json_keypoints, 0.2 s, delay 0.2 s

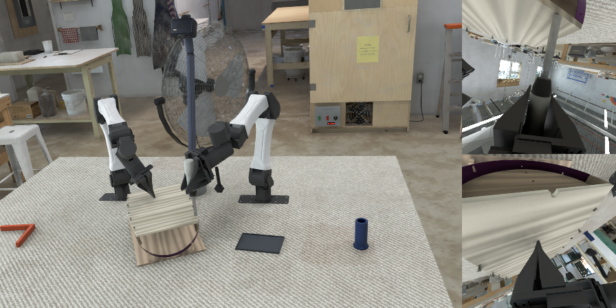R 284 -67 129, 21 59 -78, -68 66 31, 0. L 411 105 220, 69 -67 -27, 70 71 0, 29. Camera 1657 535 852, -91 -20 -37, -18 98 -8
{"right": {"points": [258.8, -137.6, 222.0, 290.9, -73.4, 125.4, 277.2, -60.2, 131.7]}, "left": {"points": [328.4, 185.9, 252.8, 428.0, 122.6, 219.8, 393.3, 87.3, 219.9]}}

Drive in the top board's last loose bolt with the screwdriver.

{"right": {"points": [259.0, -137.9, 221.9, 291.0, -73.5, 125.4, 277.3, -60.4, 131.7]}, "left": {"points": [327.6, 186.2, 254.5, 423.9, 119.3, 222.2, 396.2, 91.1, 222.2]}}
